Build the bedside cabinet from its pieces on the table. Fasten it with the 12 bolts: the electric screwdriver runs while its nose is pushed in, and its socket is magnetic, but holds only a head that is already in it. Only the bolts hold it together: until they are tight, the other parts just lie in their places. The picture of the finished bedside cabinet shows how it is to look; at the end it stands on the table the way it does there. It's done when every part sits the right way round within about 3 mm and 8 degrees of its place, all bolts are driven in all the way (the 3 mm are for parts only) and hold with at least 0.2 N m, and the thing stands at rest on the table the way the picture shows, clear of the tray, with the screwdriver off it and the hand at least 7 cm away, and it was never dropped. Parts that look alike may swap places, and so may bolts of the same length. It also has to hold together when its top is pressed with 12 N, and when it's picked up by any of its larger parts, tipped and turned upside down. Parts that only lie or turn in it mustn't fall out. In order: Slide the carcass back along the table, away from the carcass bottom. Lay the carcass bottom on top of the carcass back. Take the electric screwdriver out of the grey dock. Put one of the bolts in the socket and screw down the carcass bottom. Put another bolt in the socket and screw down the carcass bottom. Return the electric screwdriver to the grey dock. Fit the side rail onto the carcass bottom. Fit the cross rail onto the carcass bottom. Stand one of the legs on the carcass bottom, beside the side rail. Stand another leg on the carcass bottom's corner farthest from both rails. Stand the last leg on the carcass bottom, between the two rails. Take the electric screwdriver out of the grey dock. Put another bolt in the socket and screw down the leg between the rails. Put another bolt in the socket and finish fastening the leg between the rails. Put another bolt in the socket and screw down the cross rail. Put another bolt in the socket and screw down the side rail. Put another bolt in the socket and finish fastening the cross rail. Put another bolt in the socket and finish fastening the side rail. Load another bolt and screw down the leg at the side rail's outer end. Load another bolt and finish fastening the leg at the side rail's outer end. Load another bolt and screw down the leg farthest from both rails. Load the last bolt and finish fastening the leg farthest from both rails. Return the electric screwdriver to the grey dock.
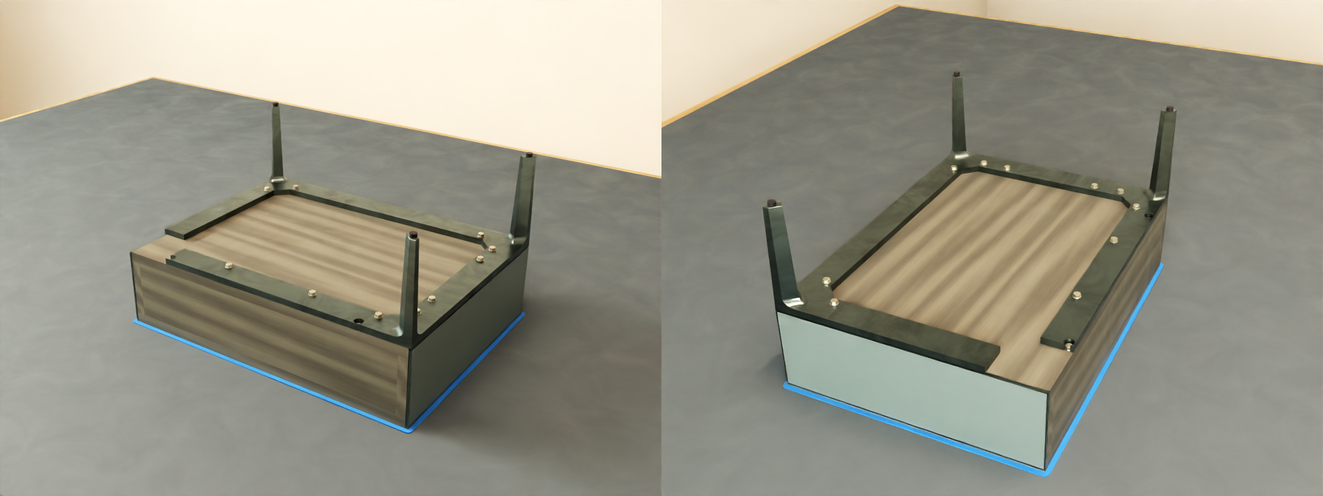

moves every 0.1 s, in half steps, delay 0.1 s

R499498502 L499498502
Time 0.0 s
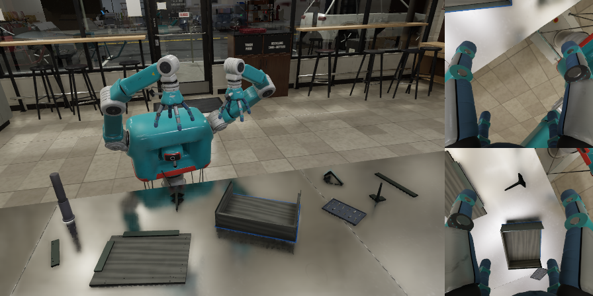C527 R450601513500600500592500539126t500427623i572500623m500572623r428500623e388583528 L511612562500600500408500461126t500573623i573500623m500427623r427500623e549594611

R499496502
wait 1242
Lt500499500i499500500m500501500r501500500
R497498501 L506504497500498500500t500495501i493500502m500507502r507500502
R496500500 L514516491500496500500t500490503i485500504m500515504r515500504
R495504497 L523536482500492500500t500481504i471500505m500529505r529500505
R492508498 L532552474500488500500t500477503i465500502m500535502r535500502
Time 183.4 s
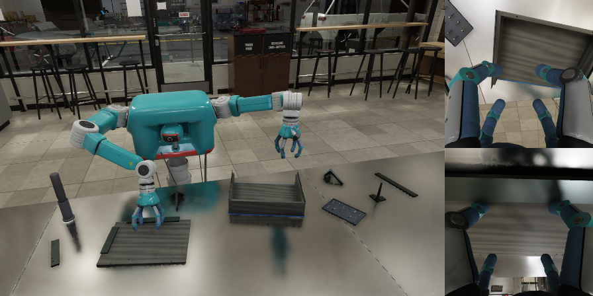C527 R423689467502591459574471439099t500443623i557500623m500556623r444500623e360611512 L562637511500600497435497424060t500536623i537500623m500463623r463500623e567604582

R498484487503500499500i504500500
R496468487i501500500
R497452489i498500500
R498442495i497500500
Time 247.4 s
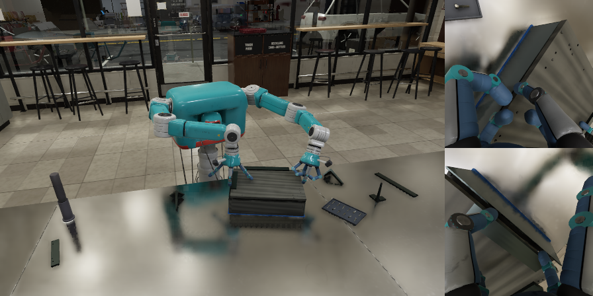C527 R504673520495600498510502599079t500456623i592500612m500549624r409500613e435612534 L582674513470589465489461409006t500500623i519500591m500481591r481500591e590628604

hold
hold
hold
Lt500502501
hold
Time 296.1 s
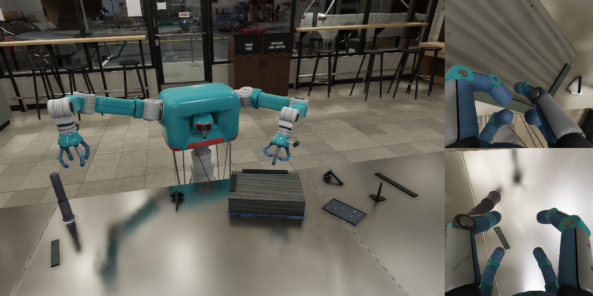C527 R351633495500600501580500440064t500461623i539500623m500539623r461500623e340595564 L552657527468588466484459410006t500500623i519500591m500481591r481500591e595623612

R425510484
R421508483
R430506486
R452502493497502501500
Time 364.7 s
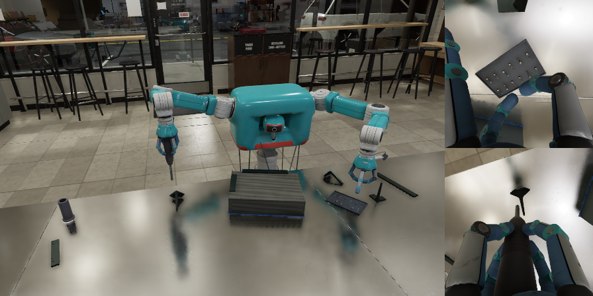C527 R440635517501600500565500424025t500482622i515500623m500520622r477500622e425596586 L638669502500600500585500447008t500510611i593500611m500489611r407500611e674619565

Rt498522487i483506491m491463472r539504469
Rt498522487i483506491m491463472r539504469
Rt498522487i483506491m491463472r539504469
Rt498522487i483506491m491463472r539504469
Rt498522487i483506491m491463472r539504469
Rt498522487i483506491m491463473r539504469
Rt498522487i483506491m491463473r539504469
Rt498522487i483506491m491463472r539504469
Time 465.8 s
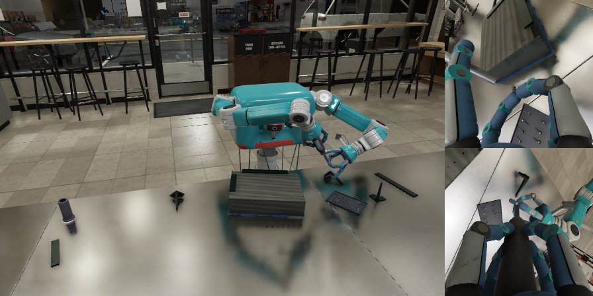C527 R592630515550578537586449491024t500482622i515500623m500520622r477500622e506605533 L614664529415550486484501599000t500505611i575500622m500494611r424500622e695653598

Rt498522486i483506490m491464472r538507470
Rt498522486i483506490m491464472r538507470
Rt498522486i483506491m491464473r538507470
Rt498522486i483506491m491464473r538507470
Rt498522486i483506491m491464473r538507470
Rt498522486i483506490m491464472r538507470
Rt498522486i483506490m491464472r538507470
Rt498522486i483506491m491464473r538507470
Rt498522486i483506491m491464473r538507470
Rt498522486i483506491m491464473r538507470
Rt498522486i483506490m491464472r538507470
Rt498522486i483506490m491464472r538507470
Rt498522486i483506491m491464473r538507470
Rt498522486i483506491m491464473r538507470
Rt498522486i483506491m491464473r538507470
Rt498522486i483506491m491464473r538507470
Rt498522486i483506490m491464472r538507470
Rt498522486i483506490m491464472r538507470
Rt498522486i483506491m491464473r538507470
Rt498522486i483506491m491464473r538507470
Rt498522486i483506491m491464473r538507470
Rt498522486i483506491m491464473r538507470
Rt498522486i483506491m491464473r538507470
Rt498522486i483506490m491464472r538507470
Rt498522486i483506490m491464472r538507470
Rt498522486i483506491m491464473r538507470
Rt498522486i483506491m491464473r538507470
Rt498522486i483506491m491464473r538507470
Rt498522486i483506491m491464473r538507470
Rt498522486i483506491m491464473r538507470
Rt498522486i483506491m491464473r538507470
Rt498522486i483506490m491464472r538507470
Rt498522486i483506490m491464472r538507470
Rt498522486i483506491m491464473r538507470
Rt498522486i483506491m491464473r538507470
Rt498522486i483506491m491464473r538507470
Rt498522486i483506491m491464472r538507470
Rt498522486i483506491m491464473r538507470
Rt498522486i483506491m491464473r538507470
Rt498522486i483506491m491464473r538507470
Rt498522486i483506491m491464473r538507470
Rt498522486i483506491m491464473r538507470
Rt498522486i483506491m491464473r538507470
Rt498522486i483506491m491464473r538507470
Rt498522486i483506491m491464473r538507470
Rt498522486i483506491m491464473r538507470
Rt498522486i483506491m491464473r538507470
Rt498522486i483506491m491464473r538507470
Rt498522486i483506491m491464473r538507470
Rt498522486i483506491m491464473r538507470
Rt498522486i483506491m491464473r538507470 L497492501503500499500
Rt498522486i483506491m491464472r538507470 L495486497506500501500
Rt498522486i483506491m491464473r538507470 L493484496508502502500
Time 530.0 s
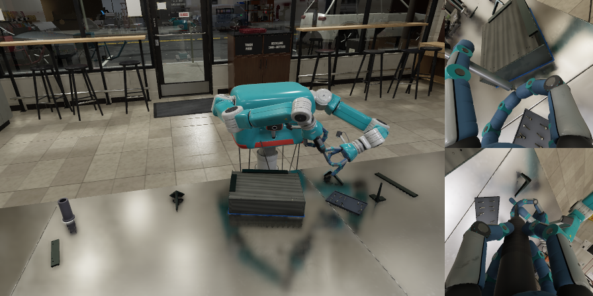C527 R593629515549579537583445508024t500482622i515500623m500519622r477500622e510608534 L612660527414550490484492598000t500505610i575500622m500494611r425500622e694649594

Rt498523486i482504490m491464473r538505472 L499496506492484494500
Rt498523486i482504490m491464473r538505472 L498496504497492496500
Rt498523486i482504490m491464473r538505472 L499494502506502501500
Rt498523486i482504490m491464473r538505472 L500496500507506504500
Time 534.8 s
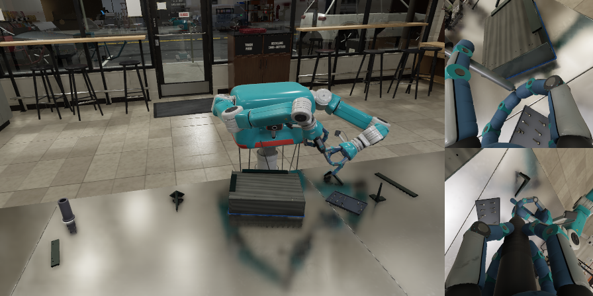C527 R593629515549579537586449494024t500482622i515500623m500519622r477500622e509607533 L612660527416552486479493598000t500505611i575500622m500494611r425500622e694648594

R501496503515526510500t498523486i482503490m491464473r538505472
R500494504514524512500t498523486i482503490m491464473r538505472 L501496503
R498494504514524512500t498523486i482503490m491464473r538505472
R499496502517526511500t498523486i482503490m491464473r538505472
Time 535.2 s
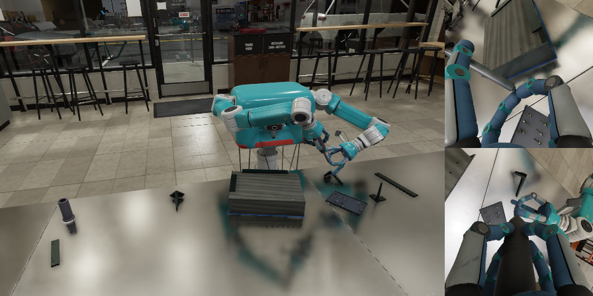C527 R593629516549579536587458472024t500482622i515500623m500520622r477500622e509607533 L612659527415552486480493598000t500505611i575500622m500494611r425500622e694648594

R499496502517526511500t498523486i482503490m491464473r538505472 L499498502
R501496503514526512500t498523486i482503490m491464473r538505472e497490501
R501496503514524512500t498523486i482503490m491464473r538505472
R501496503515524510500t498523486i482503490m491464473r538505472
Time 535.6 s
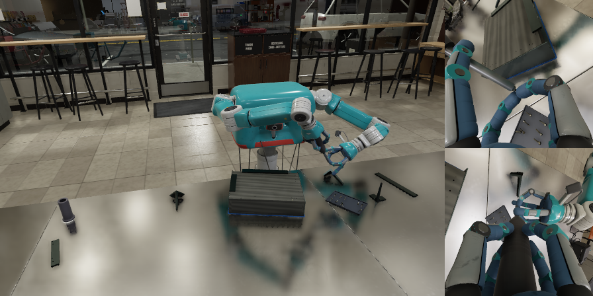C527 R594629516550579536582470451024t500482622i515500623m500520622r477500622e508605534 L612659527415552486480493598000t500505611i575500622m500494611r425500622e694647594

R499498502517526511500t498523486i482503490m491464473r538505472 L499496502
R500494500516526513500t498523486i482503490m491464473r538505472
R501494503514524512500t498523486i482503490m491464473r538505472
R501496503514524512500t498523486i482503490m491464473r538505472
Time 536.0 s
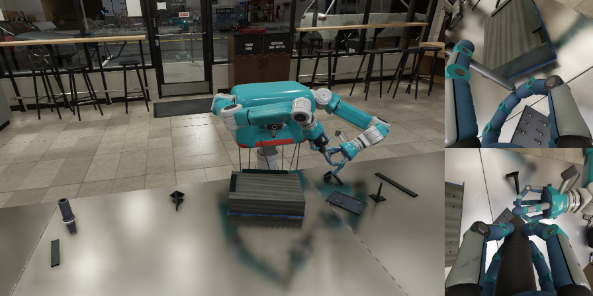C527 R594629516550579536572484433024t500482622i515500623m500520622r477500622e508605534 L612659527415552486480493598000t500505611i575500622m500494611r425500622e694648594

R499496502515526510500t498523486i482503490m491464473r538505472 L499498502
R500496500515526510500t498523486i482503490m491464473r538505472
R500496500514524512500t498523486i482503490m491464473r538505472e499490502
R501496503512522511500t498523486i482503490m491464473r538505472 L501496503e503500499
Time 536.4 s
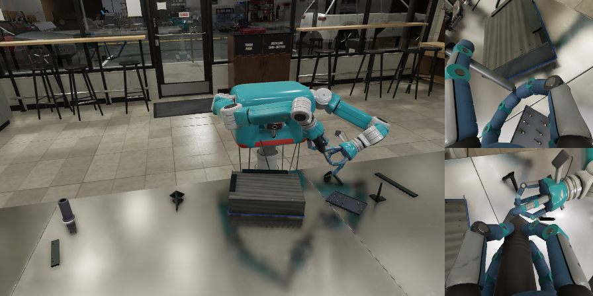C527 R594629515551579535559498419024t500482622i515500623m500520622r477500622e508604534 L612660527415552486480493598000t500505611i575500622m500494611r425500622e694647594

R500496504508514506500t498523486i482503490m491464473r538505472e499494502 L501496503500498500500
Rt498523486i482503490m491464473r538505472 L499498502503498499500
Rt498523486i482503490m491464473r538505472 L498490499503498499500
Rt498523486i482503490m491464473r538505472 L498494504
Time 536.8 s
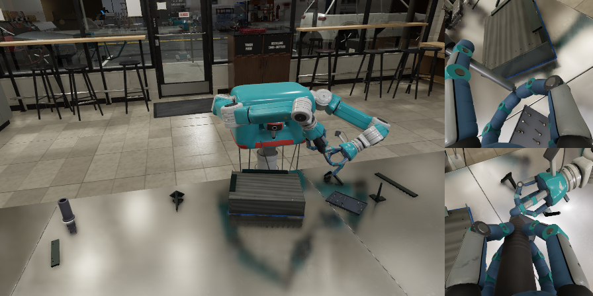C527 R594629515550579535551505414024t500482622i515500623m500520622r477500622e508603534 L612659526416552486479492597000t500505611i575500622m500494611r425500622e694648594

Rt498523486i482503490m491464473r538505472
R500498500t498523486i482503490m491464473r538505472
Rt498523486i482503490m491464473r538505472
Rt498523486i482503490m491464473r538505472
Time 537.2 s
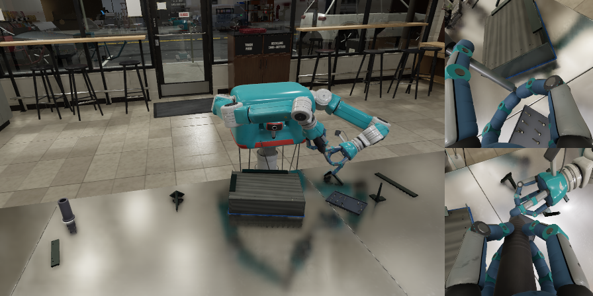C527 R594629515550579535551505414024t500482622i515500623m500520622r477500622e508603534 L612659527416552486478491597000t500505611i575500622m500494611r425500622e694648594

Rt498523486i482503490m491464473r538505472
Rt498523486i482503490m491464473r538505472
Rt498523486i482503490m491464473r538505472
Rt498523486i482503490m491464473r538505472
Rt498523486i482503490m491464473r538505472
Rt498523486i482503490m491464473r538505472
Rt498523486i482503490m491464473r538505472
Rt498523486i482503490m491464473r538505472
Rt498523486i482503490m491464473r538505472
Rt498523486i482503490m491464473r538505472
Rt498523486i482503490m491464473r538505472
Rt498523486i482503490m491464473r538505472
Rt498523486i482503490m491464473r538505472
Rt498523486i482503490m491464473r538505472
Rt498523486i482503490m491464473r538505472
Rt498523486i482503490m491464473r538505472
Rt498523486i482503490m491464473r538505472
Rt498523486i482503490m491464473r538505472
Rt498523486i482503490m491464473r538505472
Rt498523486i482503490m491464473r538505472
Rt498523486i482503490m491464473r538505472
Rt498523486i482503490m491464473r538505472
Rt498523486i482503490m491464473r538505472
Rt498523486i482503490m491464473r538505472
Rt498523486i482503490m491464473r538505472 L501498503
Rt498523486i482503490m491464473r538505472 L503502504
Rt498523486i482503490m491464473r538505472 L504504505
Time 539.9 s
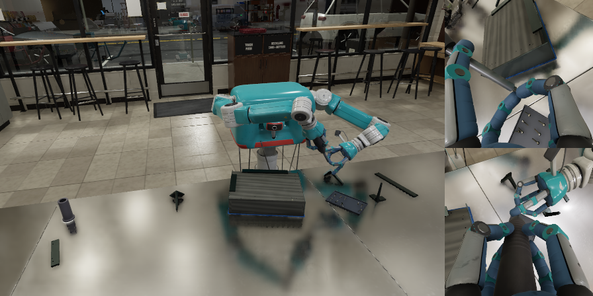C527 R594629515550579535552505414024t500482622i515500623m500520622r477500622e508603534 L612660527416552486478491597000t500505611i575500622m500494611r425500622e695648594

Rt498523486i482503490m491464473r538505472 L506508505
Rt498523486i482503490m491464473r538505472 L507510508497502501500
Rt498523486i482503490m491464473r538505472 L507510508493504501500
Rt498523486i482503490m491464473r538505472 L506510505488506501500
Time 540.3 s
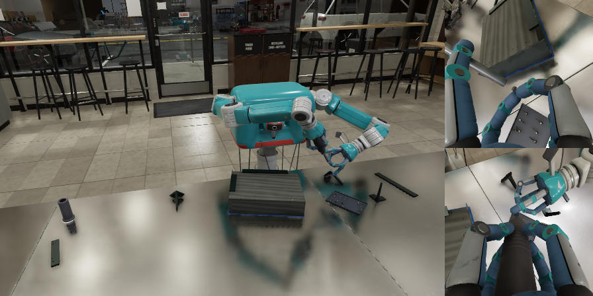C527 R594629515550579535552505414024t500482622i515500623m500519622r477500622e508603534 L614662528416552486479492598000t500505611i575500622m500494611r425500622e695649596

Rt498523486i482503490m491464473r538505472 L504510505488506501500
Rt498523486i482503490m491464473r538505472 L503506504493504501500
Rt498523486i482503490m491464473r538505472 L503502504496502500500
Rt498523486i482503490m491464473r538505472
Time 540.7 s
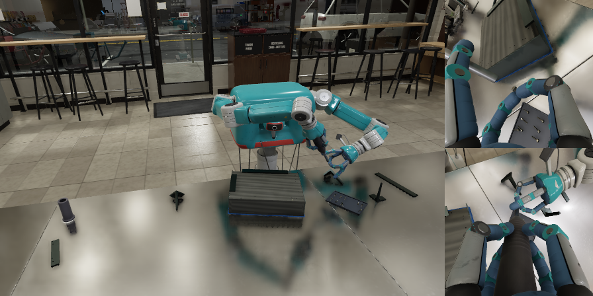C527 R594629515550579535552505414024t500482622i515500623m500519622r477500622e508603534 L615664528415550486483499599000t500505611i575500622m500494611r425500622e695651598

Rt498523486i482503490m491464473r538505472
Rt498523486i482503490m491464473r538505472
Rt498523486i482503490m491464473r538505472
Rt498523486i482503490m491464473r538505472
Rt498523486i482503490m491464473r538505472
Rt498523486i482503490m491464473r538505472
Rt498523486i482503490m491464473r538505472
Rt498523486i482503490m491464473r538505472
Rt498523486i482503490m491464473r538505472
Rt498523486i482503490m491464473r538505472
Rt498523486i482503490m491464473r538505472
R499494502498498499500t498523486i482503490m491464473r538505472
R498494504497494496500t498523486i482503490m491464473r538505472
R496494503494490495500t498523486i482503490m491464473r538505472
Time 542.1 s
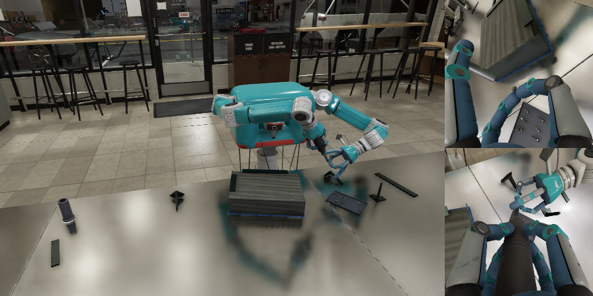C527 R594629515550579535552504415024t500482622i515500623m500519622r477500622e508603534 L615664528415550485483500599000t500505611i575500622m500494611r425500622e695651598

R495496502490484493500t498523486i482503490m491464473r538505472
R495494502485476490500t498523486i482503490m491464473r538505472
R495492502483472489500t498523486i482503490m491464473r538505472
R496492503481472488500t498523486i482503490m491464473r538505472
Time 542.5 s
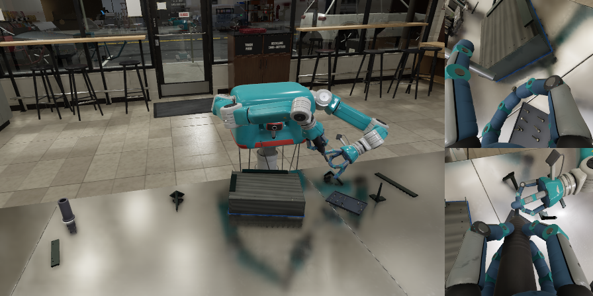C527 R593629515550579535564493424024t500482622i515500623m500519622r477500622e508604534 L615664528415550485483500599000t500505611i575500622m500494611r425500622e695651598

R496494503481472488500t498523486i482503490m491464473r538505472
R495492502482470486500t498523486i482503490m491464473r538505472
R496492500482470486500t498523486i482503490m491464473r538505472
R496494500481470488500t498523486i482503490m491464473r538505472
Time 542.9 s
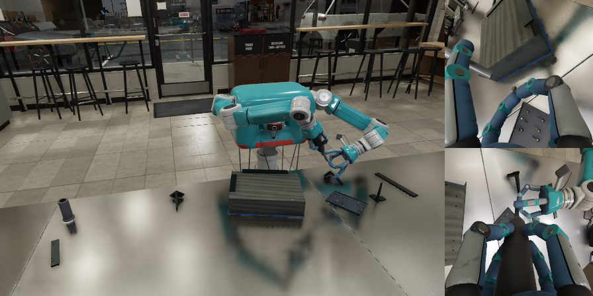C527 R592628515550579536578477442024t500482622i515500623m500519622r477500622e507605533 L615664528415550485483500599000t500505611i575500622m500494611r425500622e695651598

R496494503483472489500t498523486i482503490m491464473r538505472
R496494503484472487500t498523486i482503490m491464473r538505472e500498500
R496492503482470486500t498523486i482503490m491464473r538505472
R496492503481470488500t498523486i482503490m491464473r538505472
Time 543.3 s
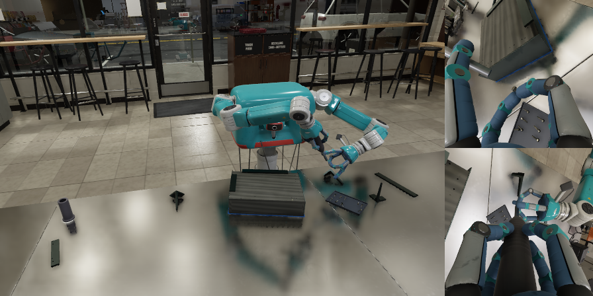C527 R592628515550579537585464461024t500482622i515500623m500519622r477500622e507606533 L615664528415550485483500599000t500505611i575500622m500494611r425500622e695651598

R495494502481472488500t498523486i482503490m491464473r538505472
R496494500482472486500t498523486i482503490m491464473r538505472
R496494498482470486500t498523486i482503490m491464473r538505472
R496494498481470488500t498523486i482503490m491464473r538505472
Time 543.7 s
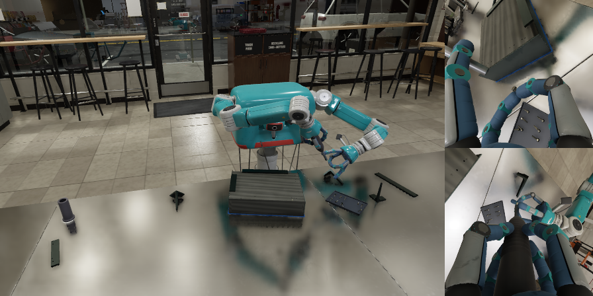C527 R591627514550579537586451490024t500482622i515500623m500519622r477500622e508607533 L615664528415550485483500599000t500505611i575500622m500494611r425500622e695651598

R496492503481472488500t498523486i482503490m491464473r538505472
R496492503481472488500t498523486i482503490m491464473r538505472
R495492502481470488500t498523486i482503490m491464473r538505472
R496492500484470487500t498523486i482503490m491464473r538505472
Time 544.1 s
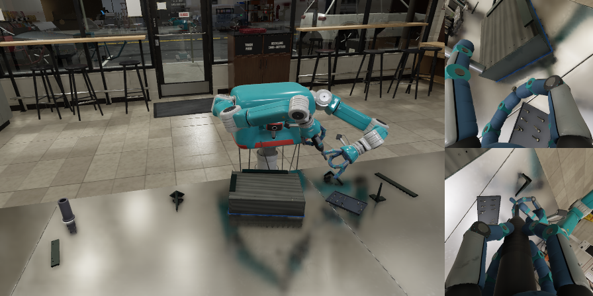C527 R590627514549579537581443516024t500482622i515500623m500519622r477500622e508607533 L615664528415550485483500599000t500505611i575500622m500494611r425500622e695651598

R496492500484474487500t498523486i482503490m491464473r538505472
R495494502485478490500t498523486i482503490m491464473r538505472
R495494502490484493500t498523486i482503490m491464473r538505472
R497494501495492497500t498523486i482503490m491464473r538505472
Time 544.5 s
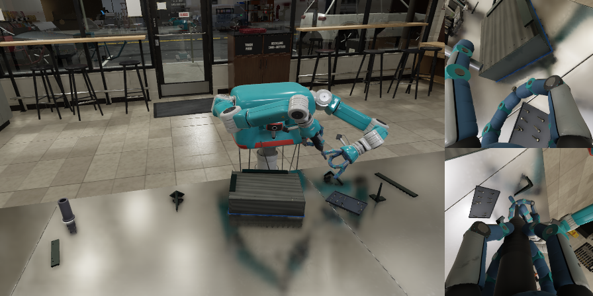C527 R589626514548579537571440537024t500482622i515500623m500519622r477500622e508608533 L615664528415550485483500599000t500505611i575500622m500494611r425500622e695651598

R500496500498496499500t498523486i482503490m491464473r538505472
Rt498523486i482503490m491464473r538505472
Rt498523486i482503490m491464473r538505472
Rt498523486i482503490m491464473r538505472
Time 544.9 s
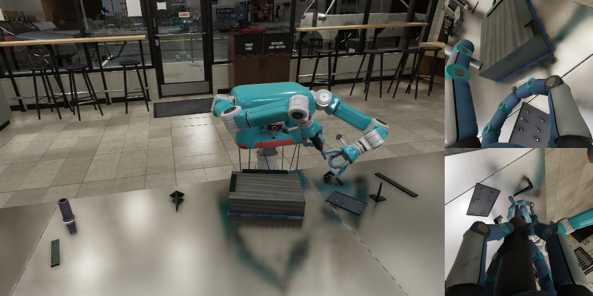C527 R589626513548579538569440540024t500482622i515500623m500519622r477500622e509608533 L615664528415550485483500599000t500505611i575500622m500494611r425500622e695651598

Rt498523486i482503490m491464473r538505472
Rt498523486i482503490m491464473r538505472
Rt498523486i482503490m491464473r538505472
Rt498523486i482503490m491464473r538505472
Rt498523486i482503490m491464473r538505472
Rt498523486i482503490m491464473r538505472
Rt498523486i482503490m491464473r538505472
Rt498523486i482503490m491464473r538505472
Rt498523486i482503490m491464473r538505472
Rt498523486i482503490m491464473r538505472
Rt498523486i482503490m491464473r538505472
Rt498523486i482503490m491464473r538505472
Rt498523486i482503490m491464473r538505472
Rt498523486i482503490m491464473r538505472
Rt498523486i482503490m491464473r538505472
Rt498523486i482503490m491464473r538505472
Rt498523486i482503490m491464473r538505472
Rt498523486i482503490m491464473r538505472
Rt498523486i482503490m491464473r538505472
Rt498523486i482503490m491464473r538505472
Rt498523486i482503490m491464473r538505472
Rt498523486i482503490m491464473r538505472
Rt498523486i482503490m491464473r538505472
Rt498523486i482503490m491464473r538505472
Rt498523486i482503490m491464473r538505472
Rt498523486i482503490m491464473r538505472
Rt498523486i482503490m491464473r538505472
Rt498523486i482503490m491464473r538505472
Rt498523486i482503490m491464473r538505472
Rt498523486i482503490m491464473r538505472
Rt498523486i482503490m491464473r538505472
Rt498523486i482503490m491464473r538505472
Rt498523486i482503490m491464473r538505472
Rt498523486i482503490m491464473r538505472
Rt498523486i482503490m491464473r538505472
Rt498523486i482503490m491464473r538505472
Rt498523486i482503490m491464473r538505472
Rt498523486i482503490m491464473r538505472
Rt498523486i482503490m491464473r538505472
Rt498523486i482503490m491464473r538505472
Rt498523486i482503490m491464473r538505472
Rt498523486i482503490m491464473r538505472
Rt498523486i482503490m491464473r538505472
Rt498523486i482503490m491464473r538505472
Rt498523486i482503490m491464473r538505472
Rt498523486i482503490m491464473r538505472
Rt498523486i482503490m491464473r538505472
Rt498523486i482503490m491464473r538505472
Rt498523486i482503490m491464473r538505472
Rt498523486i482503490m491464473r538505472
Rt498523486i482503490m491464473r538505472
Rt498524486i482503490m491464473r538505472
Rt498524486i482503490m491464473r538505472
Rt498524486i482503490m491464473r538505472
Rt498524485i482503489m491464472r538505472
Rt498524485i482503490m491464473r538505472
Rt498524485i482503489m491464473r538505472
Rt498524485i482503489m491464473r538505472
Rt498524485i482503490m491464473r538505472
Rt498524485i482503490m491464473r538505472
Rt498524485i482503490m491464473r538505472
Rt498524485i482503490m491464473r538505472
Rt498524485i482503490m491464473r538505472
Rt498524485i482503490m491464473r538505472
R502498505500502500500t498524485i482503490m491464473r538505472
R508504506502506501500t498524485i482503490m491464473r538505472e498498499
R514510507504508505500t498524485i482503490m491464473r538505472
R516512508504508505500t498524485i482503490m491464473r538505472
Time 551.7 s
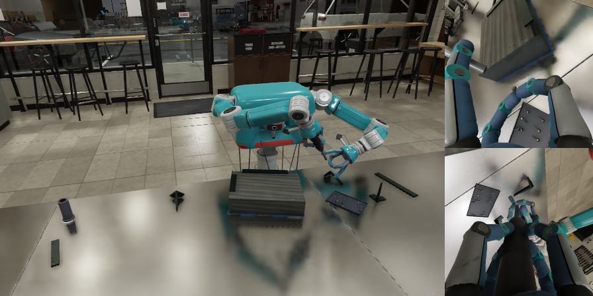C527 R591628514548579537571440537024t500482622i515500623m500519622r477500622e508608533 L615664528415550485483500599000t500505611i575500622m500494611r425500622e695651598

R516510508505508503500t498524485i482503490m491464473r538505472
R511504506504506502500t498524485i482503490m491464473r538505472
Rt498524485i482503490m491464473r538505472
Rt498524485i482503490m491464473r538505472
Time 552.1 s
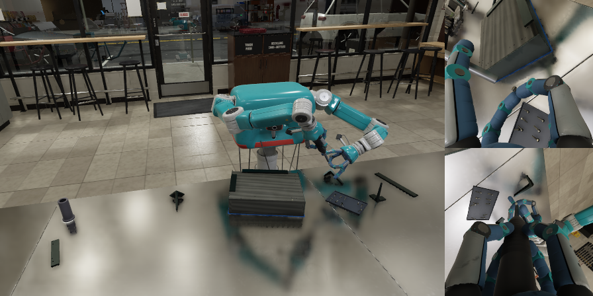C527 R594630515548579537574440532024t500482622i515500623m500519622r477500622e510609534 L615664528415550485483500599000t500505611i575500622m500494611r425500622e695651598

Rt498524485i482503490m491464473r538505472
Rt498524485i482503490m491464473r538505472
Rt498524485i482503490m491464473r538505472
Rt498524485i482503490m491464473r538505472
Rt498524485i482503490m491464473r538505472
Rt498524485i482503490m491464473r538505472
Rt498524485i482503490m491464473r538505472
Rt498524485i482503490m491464473r538505472
Rt498524485i482503490m491464473r538505472
Rt498524485i482503490m491464473r538505472
Rt498524485i482503490m491464473r538505472
Rt498524485i482503490m491464473r538505472
Rt498524485i482503490m491464473r538505472
Rt498524485i482503490m491464473r538505472
Rt498524485i482503490m491464473r538505472
Rt498524485i482503490m491464473r538505472
Rt498524485i482503490m491464473r538505472
Rt498524485i482503490m491464473r538505472
Rt498524485i482503490m491464473r538505472
Rt498524485i482503490m491464473r538505472 Lt500497497
Rt498524485i482503490m491464473r538505472
Rt498524485i482503490m491464473r538505472
Rt498524485i482503490m491464473r538505472
Rt498524485i482502490m491464473r538505472 Lt500496497
Rt498524485i482502490m491464473r538505472
Rt498524485i482502490m491464473r538505472
Rt498524485i482502490m491464473r538505472
Rt498524485i482502490m491464473r538505472
Rt498524485i482502490m491464473r538505472
Rt498524485i482502490m491464473r538505472
Rt498524485i482502490m491464473r538505472
Rt498524485i482502490m491464473r538505472
Rt498524485i482502490m491464473r538505472
Rt498524484i482502490m491464473r538505472
Rt498524484i482502490m491464473r538505472
Rt498524484i482502490m491464473r538505472
Rt498524485i482502490m491464473r538505472
Rt498524485i482502490m491464473r538505472
Rt498524485i482502490m491464473r538505472
Rt498524485i482502490m491464473r538505472
Rt498524485i482502490m491464473r538505472
Rt498524485i482502490m491464473r538505472
Rt498524485i482502490m491464473r538505472
Rt498524485i482502490m491464473r538505472
Rt498524485i482502490m491464473r538505472
Rt498524485i482502490m491464473r538505472
Rt498524485i482502490m491464473r538505472
Rt498524485i482502490m491464473r538505472
Rt498524485i482502490m491464473r538505472
Rt498524485i482502490m491464473r538505472
Rt498524485i482502490m491464473r538505472 L497494501502502501500
Rt498524485i482502490m491464473r538505472 L496486500504502502500
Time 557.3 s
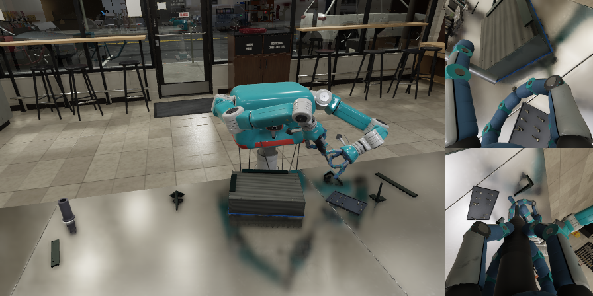C527 R594630515548579537574440532024t500482622i515500623m500519622r477500622e510609534 L615664528415550485483500599000t500506611i575500622m500494611r425500622e695651598

Rt498524485i482502490m491464473r538505472 L492484498505502503500
Rt498524485i482502490m491464473r538505472 L491486495506502501500
Rt498524485i482502490m491464473r538505472 L493488496506504501500
Rt498524485i482502490m491464473r538505472 L494486499506504501500
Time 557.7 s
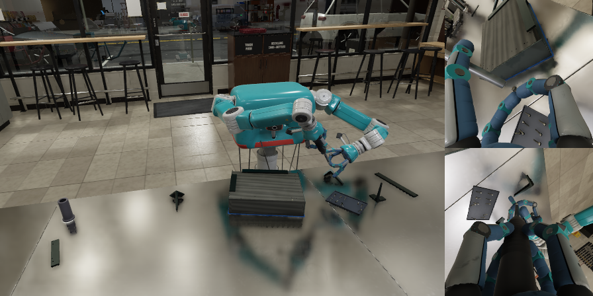C527 R594630515548579537574440532024t500482622i515500623m500519622r477500622e510609534 L613662527414550489485495599000t500506611i575500622m500494611r425500622e693650594

Rt498524485i482502490m491464473r538505472 L495490502506502501500
Rt498524485i482502490m491464473r538505472 L497492501
Rt498524485i482502490m491464473r538505472 L497492501
Rt498524485i482502490m491464473r538505472 L496492498
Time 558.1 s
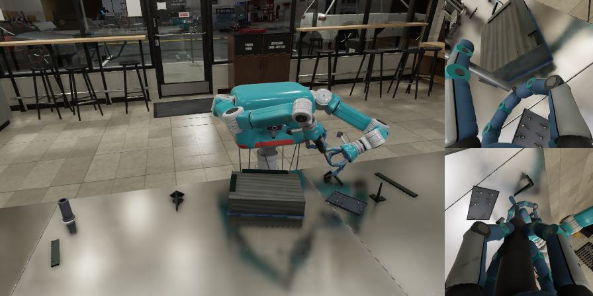C527 R594630515548579537574440532024t500482622i515500623m500519622r477500622e510609534 L612661527413549492486491599000t500506611i575500622m500494611r425500622e693650593

Rt498524484i482502490m491464473r538505472
Rt498524485i482502490m491464473r538505472 L498494499
Rt498524485i482502490m491464473r538505472 L497494501498496499500
Rt498524485i482502490m491464473r538505472 L499496502496490495500
